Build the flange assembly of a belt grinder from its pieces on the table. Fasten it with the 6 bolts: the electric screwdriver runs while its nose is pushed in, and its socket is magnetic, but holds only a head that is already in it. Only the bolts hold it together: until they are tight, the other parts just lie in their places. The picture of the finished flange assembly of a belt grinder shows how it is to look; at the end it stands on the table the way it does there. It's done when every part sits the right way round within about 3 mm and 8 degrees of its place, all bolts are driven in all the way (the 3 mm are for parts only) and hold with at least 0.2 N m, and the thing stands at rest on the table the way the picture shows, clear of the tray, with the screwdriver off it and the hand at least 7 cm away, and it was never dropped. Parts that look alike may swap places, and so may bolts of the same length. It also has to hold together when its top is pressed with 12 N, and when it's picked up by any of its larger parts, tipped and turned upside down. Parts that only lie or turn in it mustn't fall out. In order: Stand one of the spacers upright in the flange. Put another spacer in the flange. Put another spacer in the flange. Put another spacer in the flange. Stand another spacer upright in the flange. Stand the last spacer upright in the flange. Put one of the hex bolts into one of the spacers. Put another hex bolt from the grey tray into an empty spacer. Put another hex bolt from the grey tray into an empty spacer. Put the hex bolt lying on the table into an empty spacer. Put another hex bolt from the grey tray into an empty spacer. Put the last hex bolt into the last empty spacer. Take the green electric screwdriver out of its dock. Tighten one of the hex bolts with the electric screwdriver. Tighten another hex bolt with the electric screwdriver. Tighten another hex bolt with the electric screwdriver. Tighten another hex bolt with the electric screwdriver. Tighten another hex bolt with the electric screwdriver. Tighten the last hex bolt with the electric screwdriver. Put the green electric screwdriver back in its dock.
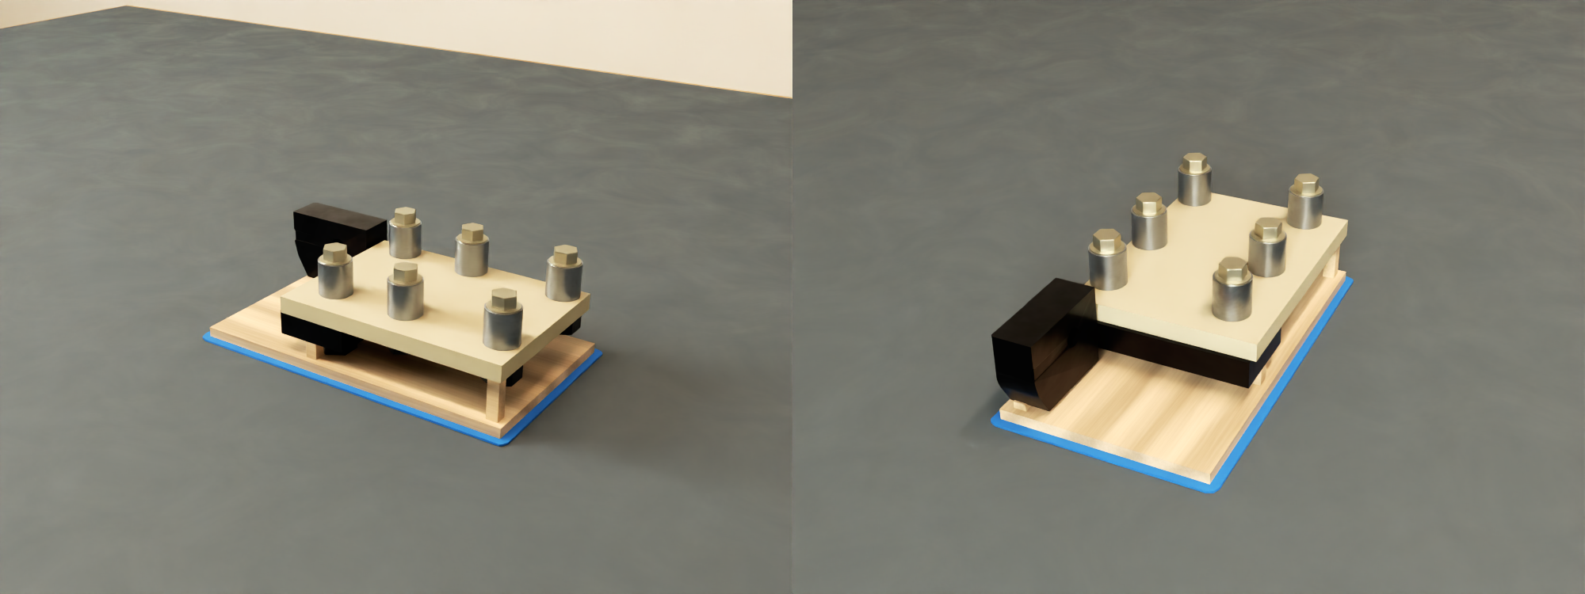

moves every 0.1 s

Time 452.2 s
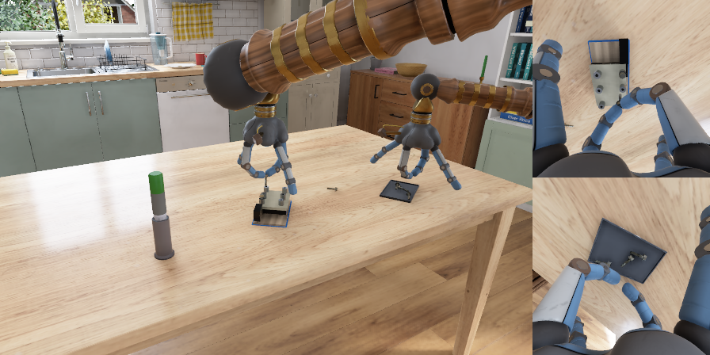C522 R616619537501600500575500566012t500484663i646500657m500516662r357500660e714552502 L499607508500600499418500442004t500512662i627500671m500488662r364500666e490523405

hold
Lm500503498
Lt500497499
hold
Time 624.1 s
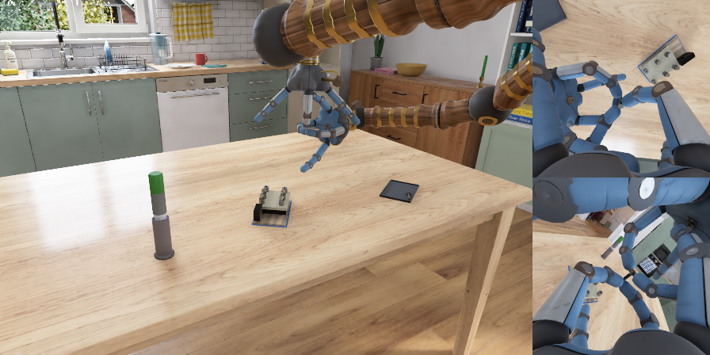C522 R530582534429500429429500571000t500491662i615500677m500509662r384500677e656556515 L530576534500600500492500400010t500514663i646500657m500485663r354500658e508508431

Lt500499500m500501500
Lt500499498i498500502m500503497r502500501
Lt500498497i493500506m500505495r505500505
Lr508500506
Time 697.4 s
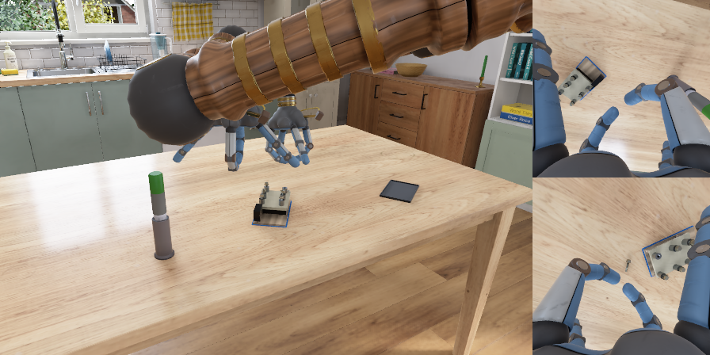C522 R518611543507597479405500469013t500484663i646500657m500517663r354500658e610512526 L482586471500600501492501400021t500521663i644500660m500480663r354500657e474525367

R483520487516478506500
R485517488513481507500
R489514490510485506500
R493509494507489505500 L501499499
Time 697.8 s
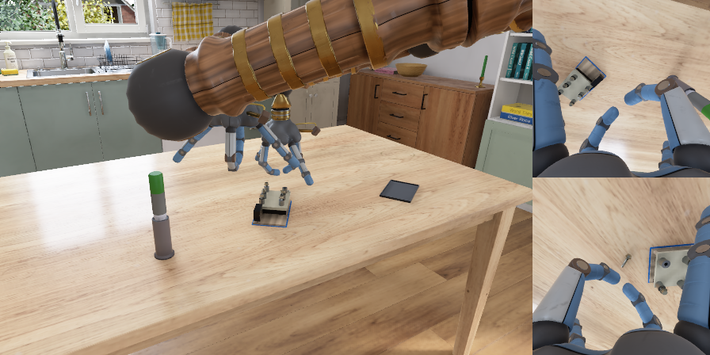C522 R512618539502600498417500445013t500484663i646500657m500517663r354500658e608512525 L482586472500600500492500400021t500521663i644500660m500480663r354500657e473523367

R497505496504494503500
R500502498502498502500
hold
hold
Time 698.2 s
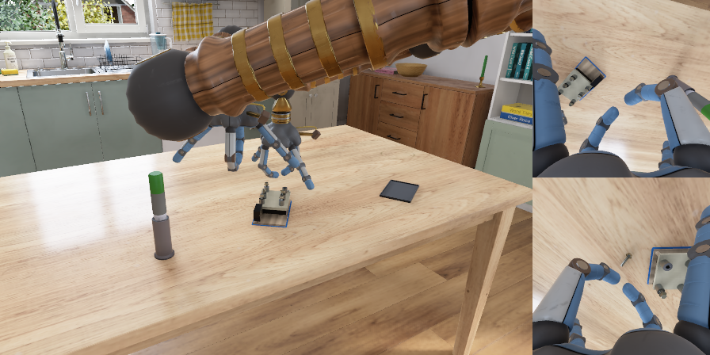C522 R511619539500600500419500442013t500484663i646500657m500517663r354500658e609513526 L482586471500600500492500400021t500521663i644500660m500480663r354500657e473523367

hold
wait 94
R501499499500499500500
R502505499500498500500
R504513498500496500500
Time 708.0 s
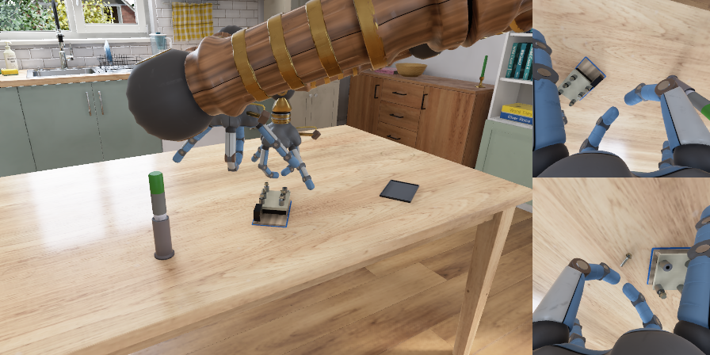C522 R511620539500600500420500441013t500484663i646500657m500517663r354500658e609513526 L482586471500600500492500400021t500521663i644500660m500480663r354500657e473523367

R506519497500494500500
R506522496500494500500
R505519497500495500500
R503515498
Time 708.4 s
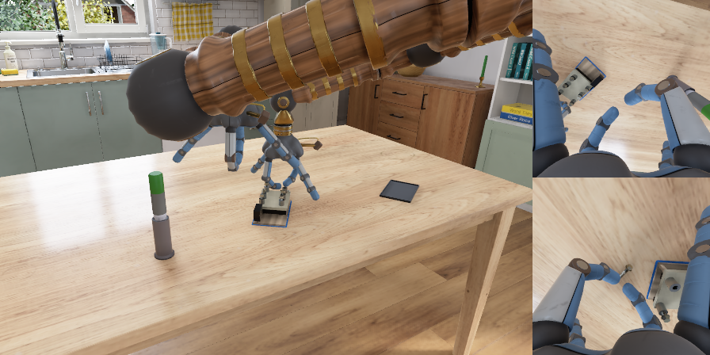C522 R513629538500600500425500434013t500484663i646500657m500517663r354500658e609519524 L482586471500600500492500400021t500521663i644500660m500480663r354500657e473523367

R501511500e492506494
R501510499
R501505500
hold
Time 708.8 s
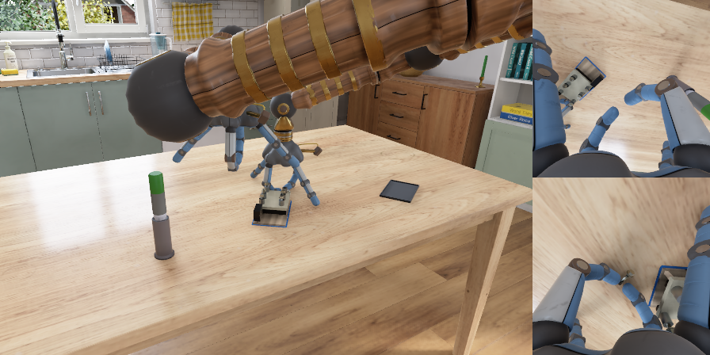C522 R513633538500600500425500434012t500484662i646500657m501516662r354500658e608520523 L482586471500600500492500400021t500521663i644500660m500480663r354500657e473524367

Rm499500501
Rt500501501m499499501
Rt500504501m499496501
hold
Rt500504501m500496501
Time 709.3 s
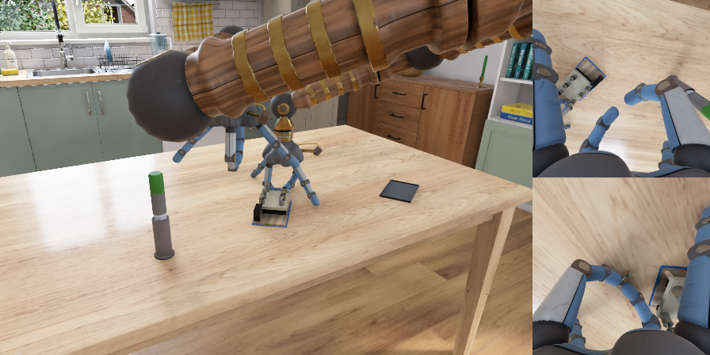C522 R513633538500600500425500434006t500488662i646500657m500513662r354500658e608520523 L482586471500600500492500400021t500521663i644500660m500480663r354500657e473524367

R502502499t500504500m500496500
Rt500504501m500496501
Rt500499500m500500501
Rt500501499i498500501m500497498r501500501
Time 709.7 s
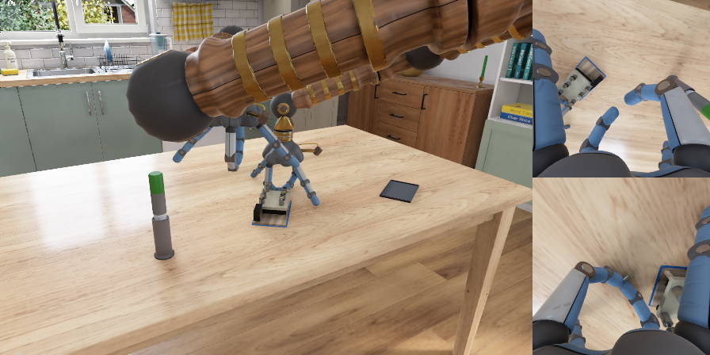C522 R513633538500600500425500434000t500491663i646500657m500510663r354500658e608520523 L482586471500600500492500400021t500521663i644500660m500480663r354500657e473524367

Rt500502497i495500504m500496496r505500504
Ri493500506r507500506
Ri492500506r507500506
Rt500502499i492500506m500496498r508500506
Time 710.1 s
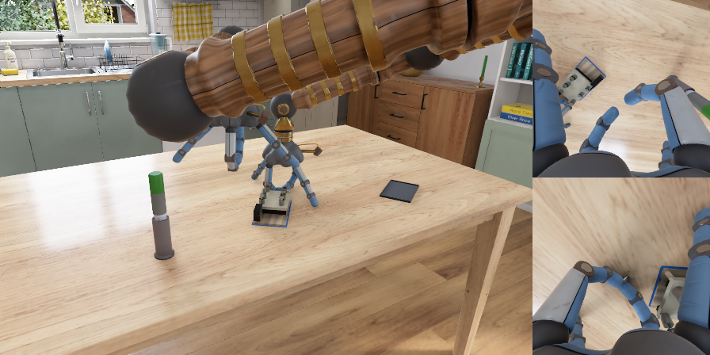C522 R513633538500600500425500434000t500491661i640500662m500510661r359500662e608520523 L482586471500600500492500400021t500521663i644500660m500480663r354500657e473524367

Ri492500506r507500505
Ri492500506r505500504
Rr507500505
R502501499i492500506r508500506
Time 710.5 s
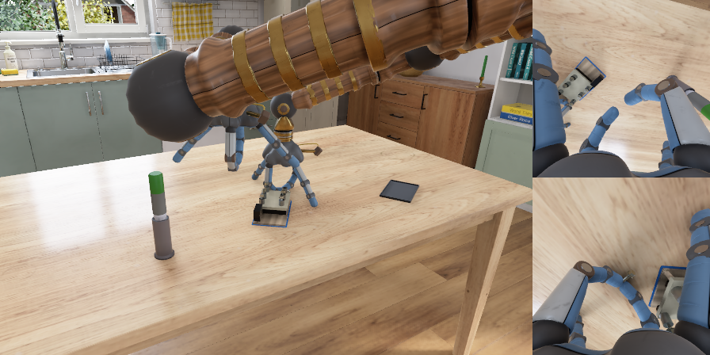C522 R513633538500600500425500434000t500491662i638500664m500510662r360500663e608520523 L482586471500600500492500400021t500521663i644500660m500480663r354500657e473524367

R501500499r506500504
Rr507500505
R501500499r507500505
R501499499t500503498i493500505m500495496r508500506
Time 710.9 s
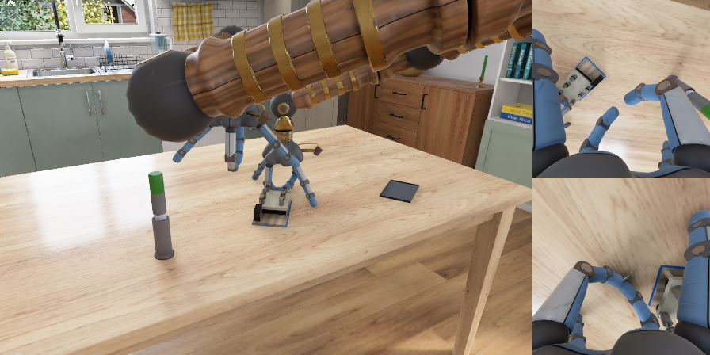C522 R513633538500600500425500434000t500491662i637500665m500510662r362500664e608520523 L482586471500600500492500400021t500521663i644500660m500480663r354500657e473524367

R501497499i492500506
R502495499i492500505r508500506
R502492500i493500505r508500505
R501489500t500503498i496500502r507500505
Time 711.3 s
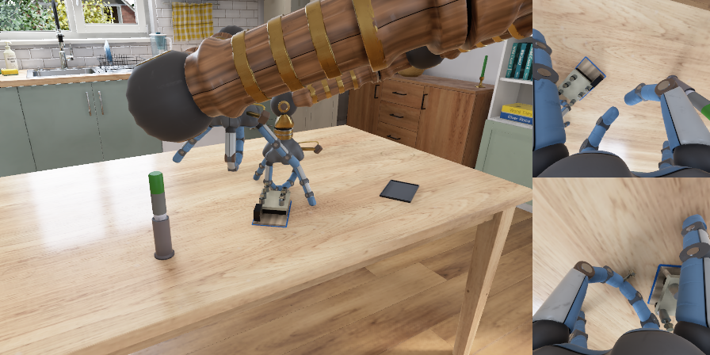C522 R513631538500600500425500434000t500491662i629500670m500509662r369500670e609519524 L482586471500600500492500400021t500521663i644500660m500480663r354500657e473524367

R501485500i495500503
R501483500i497500502r504500502
R501483499i495500503r499500499
R501485498
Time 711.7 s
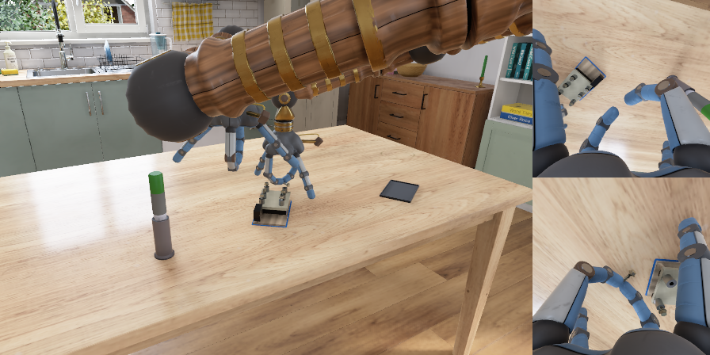C522 R513625538500600500425500434000t500491662i626500673m500509662r375500673e611516526 L482586471500600500492500400021t500521663i644500660m500480663r354500657e473524367

R501488499i499500500r502500501e496493499
R501492499i499500500
Ri499500500
R501499499i496500502r503500502
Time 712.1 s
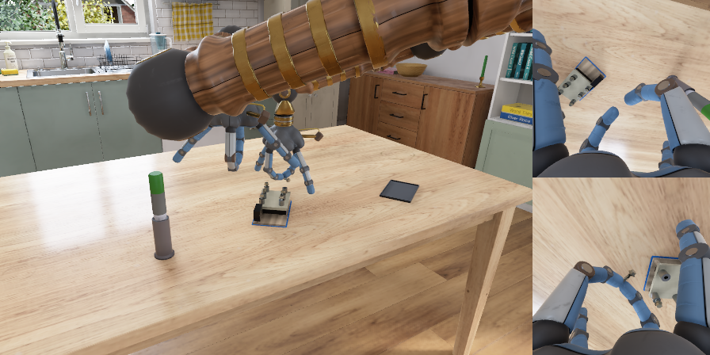C522 R513621538500600500425500434000t500491662i623500674m500509662r376500674e611513527 L482586471500600500492500400021t500521663i644500660m500480663r354500657e473523367

Ri496500502r502500501
Ri496500502
hold
Ri498500501r501500500
Ri498500501
Rr502500501
Rr503500501
hold
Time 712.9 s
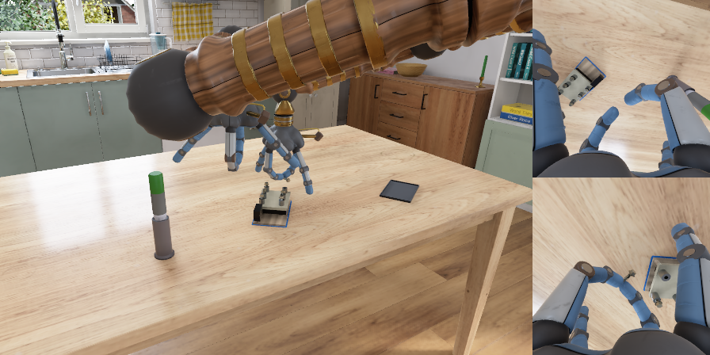C522 R513621538500600500425500434000t500491662i617500677m500509662r381500676e611513526 L482586471500600500492500400021t500521663i644500660m500480663r354500657e473523367

hold
Rr503500501
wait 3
Rm501495497
hold
hold
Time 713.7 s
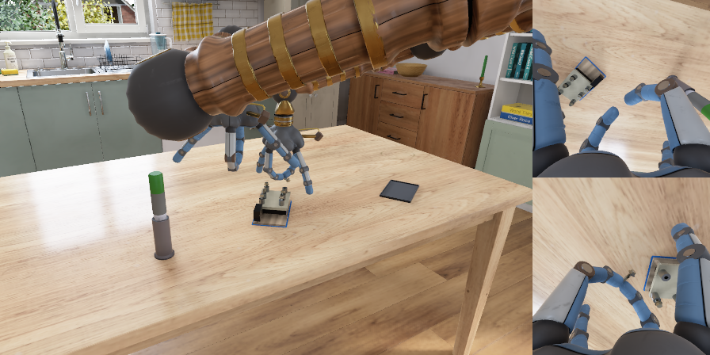C522 R513621538500600500425500434000t500491662i617500677m500509662r385500677e611513526 L482586471500600500492500400021t500521663i644500660m500480663r354500657e473523367

Rt500504498
hold
hold
Rm500494496
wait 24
R502498500500501500500
R504494501498504499500 L502499500
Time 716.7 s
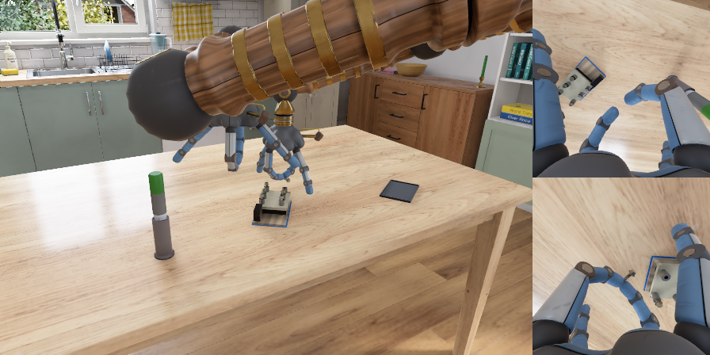C522 R513621538500600499424500435000t500491662i617500677m500509662r385500677e611513527 L482586471500600500492500400021t500521663i644500660m500480663r354500657e473523367

R507490504495509497500
R512486507492515494500 L502498500
R516482508489519493500 L502498501
R519478510486523493500 L506497507
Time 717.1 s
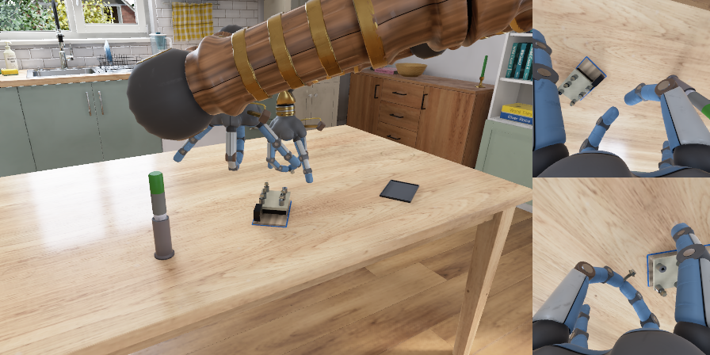C522 R519614541507599485411499455000t500491662i617500677m500509662r385500677e611513527 L482585472500600500492500400021t500521663i644500660m500480663r354500657e474523368

R521476512483526493500 L511494514
R522475512482527495500e503501501 L518490523
R523475512482527496500 L524487532
R522475512481527498500 L528484538
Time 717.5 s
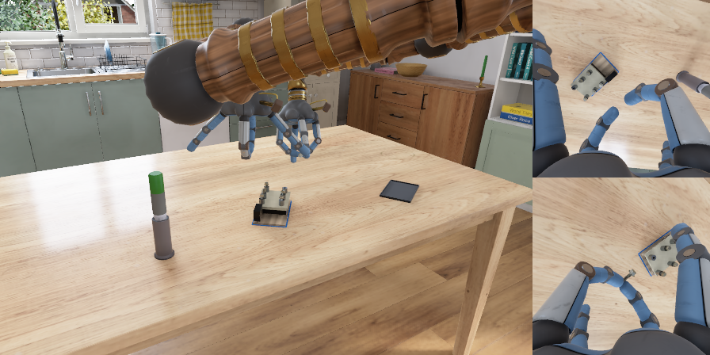C522 R527603545502591458400500495000t500492662i617500677m500509662r385500677e616513529 L490581484501600500492500400021t500521663i644500660m500480663r354500657e476521378

R521476510479527501500 L530482540e513486548
R520476507476526503500 L530482541500500501500
R518478504474525506500e528519504 L531483541
R514481498472524509500 L531484541
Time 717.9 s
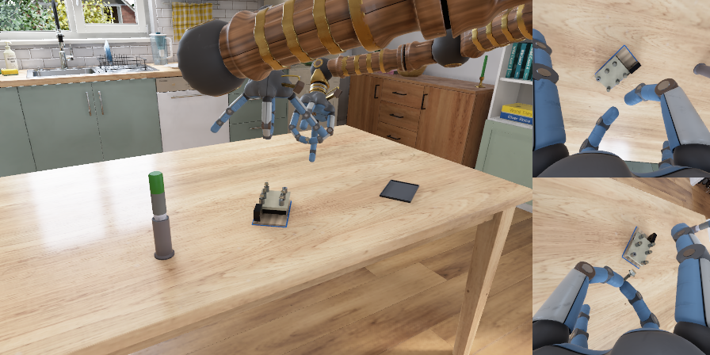C522 R534593548476570433406500534000t500492662i617500677m500509662r385500677e631519533 L503574502500600499492499400021t500521663i644500660m500480663r354500657e482515398

R511482494471522513500 L531484540e524485545
R508485489470520516500t500504497 L530485539501500500500
R505487486470519519500 L529488537
R503489484473517520500 L527494533
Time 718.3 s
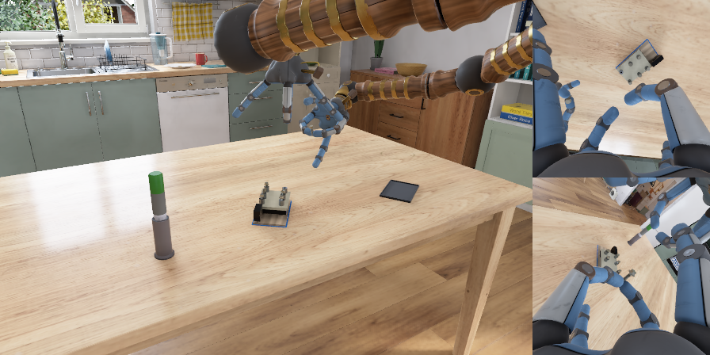C522 R536585544442528423420500560000t500492662i617500677m500509662r385500677e649538528 L516568520500600499492499400021t500521663i644500660m500480663r354500657e493509417

R500490484477514518500e519546473 L525497528e526491531
R493493482484510514500 L525498525
R487495480490506509500 L523498522
R486497481495503505500 L518499517
